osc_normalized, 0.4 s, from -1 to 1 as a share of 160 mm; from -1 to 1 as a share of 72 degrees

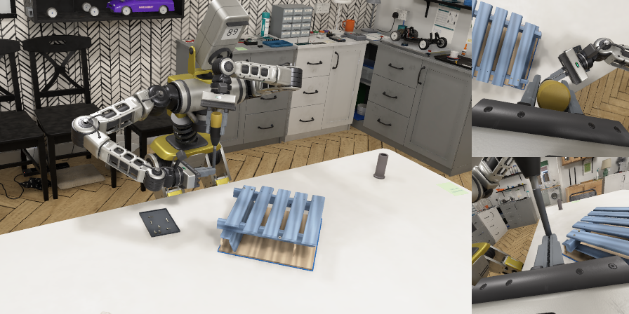R 361 -175 153, 4 100 -7, 100 -4 0, 2. L 366 -172 301, 30 -30 -91, -71 -71 -1, 36. Base. Camera 1645 -1066 944, -72 55 -42, 58 81 7

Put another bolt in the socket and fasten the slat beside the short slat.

[0.001, 0.000, 0.002, 0.000, 0.000, 0.000, 0.69, -0.003, 0.004, 0.004, 0.000, 0.000, 0.000, 0.52, 0.000, 0.000, 0.000]
